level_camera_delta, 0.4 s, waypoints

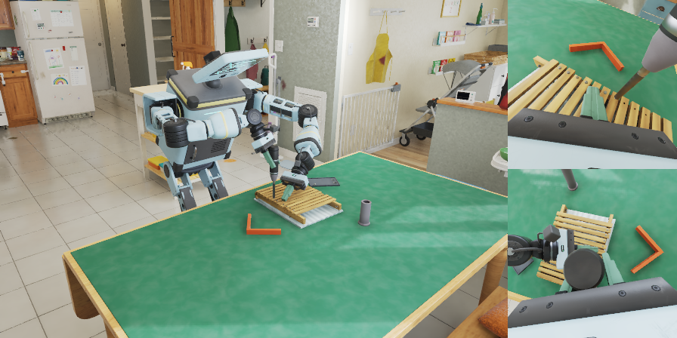R 84 593 1533, 46 86 -23, -45 0 -89, 36. L 128 744 1515, -48 53 -70, -83 0 56, 0. Base. Camera 804, 0 37 93, 100 0 0

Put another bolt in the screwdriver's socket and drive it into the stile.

R500502499501500500490 L500501500500500500500 B500500500
